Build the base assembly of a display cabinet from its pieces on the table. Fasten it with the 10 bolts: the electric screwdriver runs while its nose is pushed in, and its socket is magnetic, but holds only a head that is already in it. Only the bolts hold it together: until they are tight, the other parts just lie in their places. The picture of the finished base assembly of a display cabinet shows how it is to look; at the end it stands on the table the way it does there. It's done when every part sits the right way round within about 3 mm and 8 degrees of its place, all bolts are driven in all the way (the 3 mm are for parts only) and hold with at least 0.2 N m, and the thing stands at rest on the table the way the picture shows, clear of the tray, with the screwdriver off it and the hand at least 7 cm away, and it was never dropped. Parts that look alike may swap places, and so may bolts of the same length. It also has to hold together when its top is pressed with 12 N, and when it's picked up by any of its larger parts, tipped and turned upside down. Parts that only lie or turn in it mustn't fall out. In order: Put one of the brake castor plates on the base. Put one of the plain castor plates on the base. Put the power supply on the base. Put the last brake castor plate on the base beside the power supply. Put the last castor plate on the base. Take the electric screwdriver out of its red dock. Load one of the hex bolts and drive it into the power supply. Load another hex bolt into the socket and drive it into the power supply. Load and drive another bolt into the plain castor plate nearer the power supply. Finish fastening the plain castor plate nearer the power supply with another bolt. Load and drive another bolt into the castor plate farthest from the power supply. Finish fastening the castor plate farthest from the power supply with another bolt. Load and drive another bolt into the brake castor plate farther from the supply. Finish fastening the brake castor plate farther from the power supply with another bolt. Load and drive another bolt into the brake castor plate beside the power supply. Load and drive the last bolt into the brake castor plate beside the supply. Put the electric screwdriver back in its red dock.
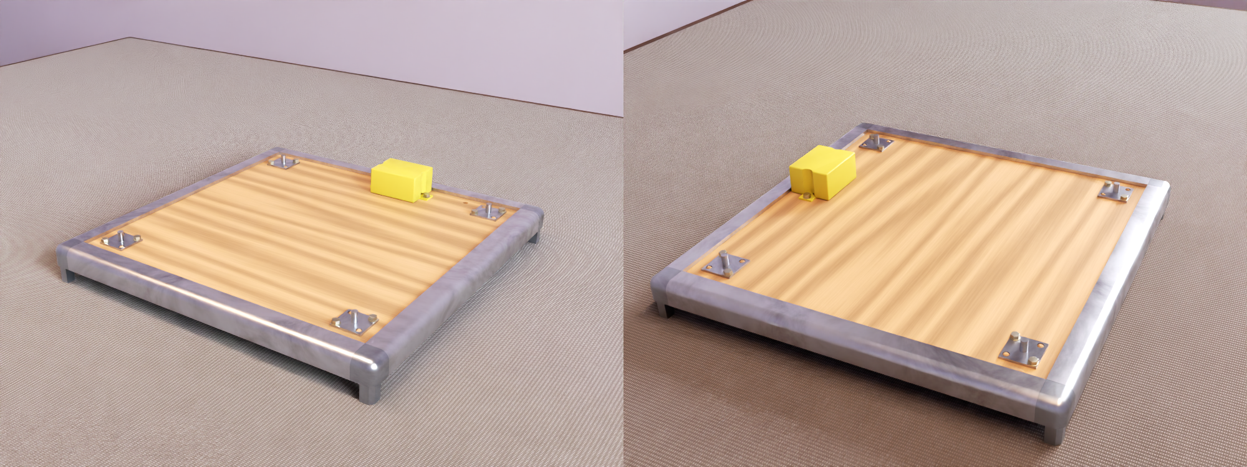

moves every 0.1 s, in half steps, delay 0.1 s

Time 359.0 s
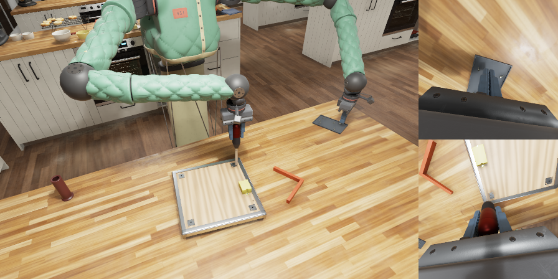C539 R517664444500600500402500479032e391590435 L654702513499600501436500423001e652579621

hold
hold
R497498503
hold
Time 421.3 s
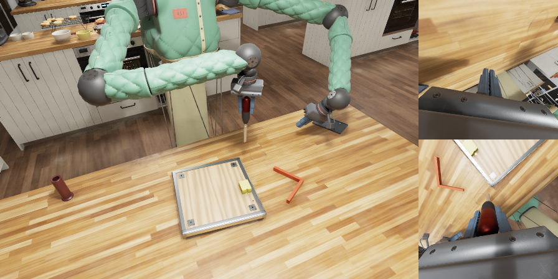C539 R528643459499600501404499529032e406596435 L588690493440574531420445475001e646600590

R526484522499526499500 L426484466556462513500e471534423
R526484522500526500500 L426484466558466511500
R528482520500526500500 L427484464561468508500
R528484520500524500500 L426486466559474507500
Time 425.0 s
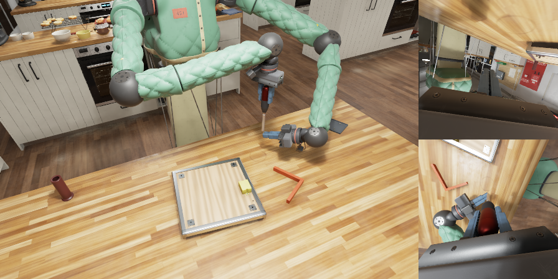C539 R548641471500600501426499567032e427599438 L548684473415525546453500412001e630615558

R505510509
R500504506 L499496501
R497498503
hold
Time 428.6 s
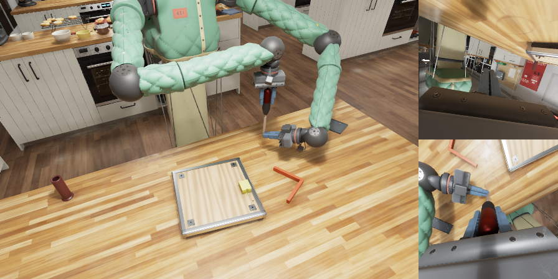C539 R549644472499600501401499488032e428592436 L548684473415525546453500412001e630615558

R497498503497462500500
R497498503497462500500
R499496501500462500500
R499494501500462500500
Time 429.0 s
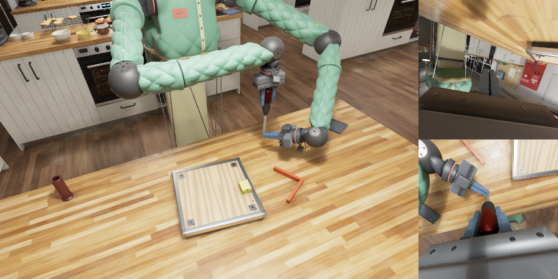C539 R549645472499600500408499461032e429590436 L549684472415525546453500412001e630615558

R499496501500460500500
R497496503500462500500
R496498501500462500500
R496498501499462499500
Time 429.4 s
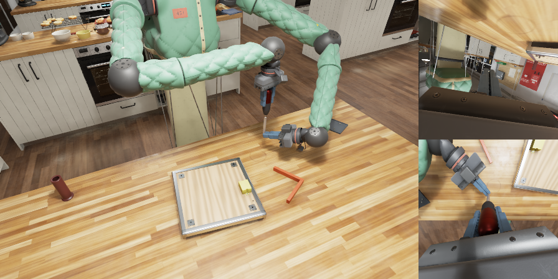C539 R549645472499600500423499437032e429588435 L549684473415525546453500412001e630615558

R496498501500462500500
R497496503500462500500
R499496501500462500500
R499498501500462500500
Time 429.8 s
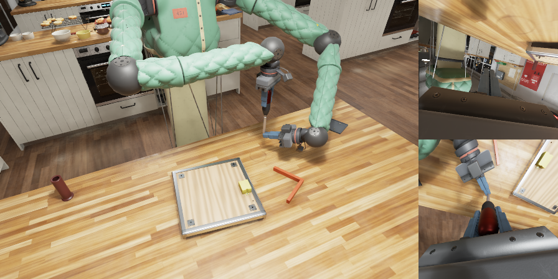C539 R549645472499600500444499417032e429585435 L548684473415525546453500412001e630615558

R499498501500474500500
hold
R496496501
hold
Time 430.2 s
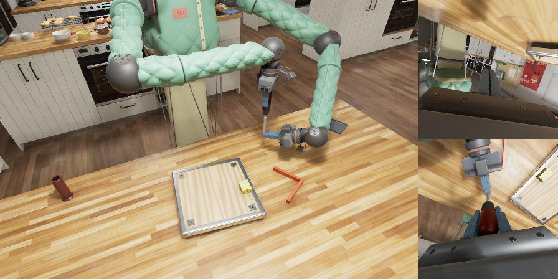C539 R549645472499600500456499410032e429585435 L549684473415525546453500412001e630615558

Re507478496
Le492502483
hold
hold
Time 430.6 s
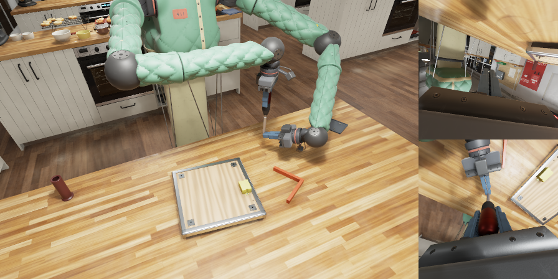C539 R549645472499600500456500410032e430581434 L548684473415525546453500412001e630614557

hold
hold
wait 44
L497496503501500499514
L497496503501500499510
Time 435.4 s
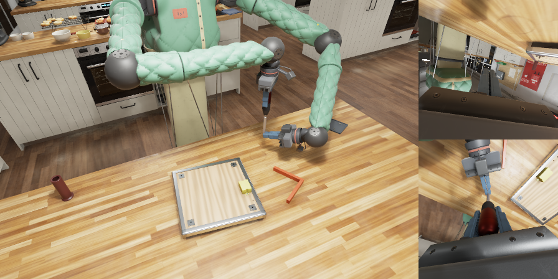C539 R549645472499600500456499410032e429581434 L549684473415525546453500412001e630614557

hold
L497498500
hold
hold
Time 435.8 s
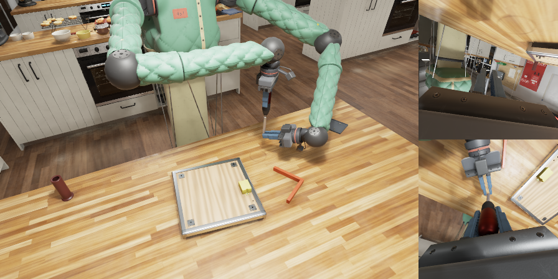C539 R549645472499600500456499410032e430581434 L548684472415525546453501412011e630614557

hold
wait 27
R497490503 L509494497
R497480503 L527488488
R482474493499502499500 L550486488
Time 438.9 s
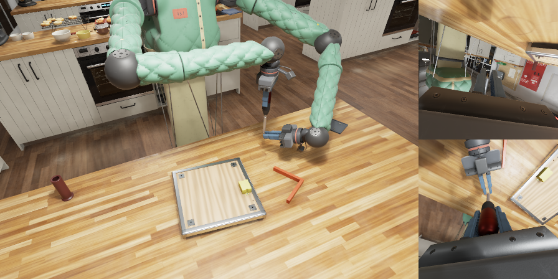C539 R549644473499600500456499410032e430580434 L551683471415525546453501412011e630613557

R452476476499506499500 L571488502500498494500
R424484464500512500500 L582496524503494483500e522474523
R412490460500518500500 L587504547506490472500
R406498457500524500500 L582512563508486462503
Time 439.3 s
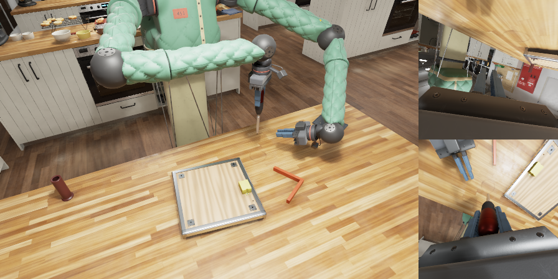C539 R536641466500600499449499414032e415578432 L568683475416533543457507410011e636607564

R405506455500530500500 L579514568510482452500e544444563
R406508457501532501500 L578514567510480446496
R403508457501534501500 L583512567507478444500
R406506460500534500500 L579514568504478446500
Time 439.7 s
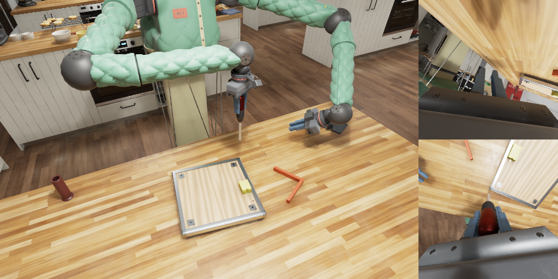C539 R517643457499600500431500428032e393579432 L585687489428560535476526406011e646594582

R405506458500534500500 L581512567503476448500
R403506457500534500500 L580512570501474449500e521452571
R403506457500534500500 L579512568498474452500
R403506457500532500500 L579512568497474453500
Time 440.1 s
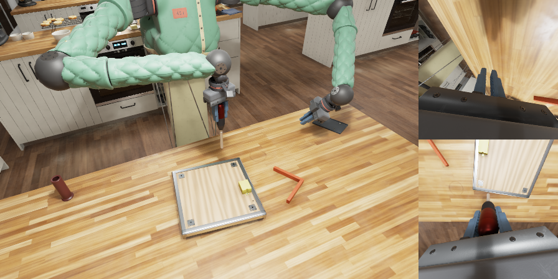C539 R497645447500600500415500447032e371579437 L602690504449583523505530405011e651583601

R406510454500532500500 L578512564495476455500
R405510453500532500500 L582510563493476455500
R408510456500532500500 L582510563490476457500
R409512457500528500500 L582508565490478460500
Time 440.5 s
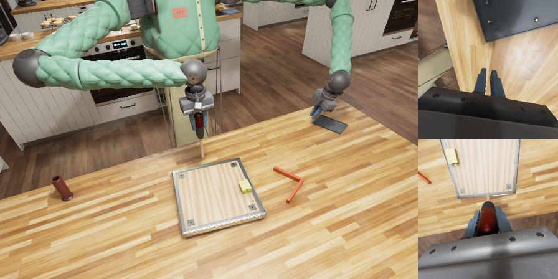C539 R477648438500600500405500468032e351579444 L620693517475596512530519407011e652576619

R410516458500522500500 L581504564488480462500
R424520464500514500500 L578504561489482469500
R454528478 L575508561491488479500
R478526488 L563518551493492487500
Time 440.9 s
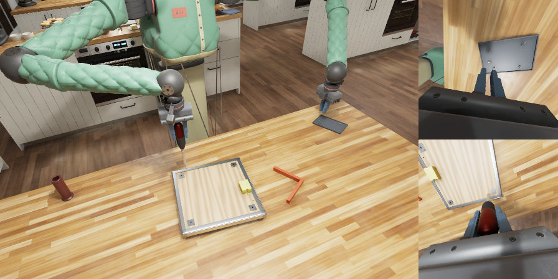C539 R462653430500600501402500479032e339580450 L637695530496600502545504411011e651572636

R490512496 L536532529496496493500
L511530509e503506477
L500514503
hold
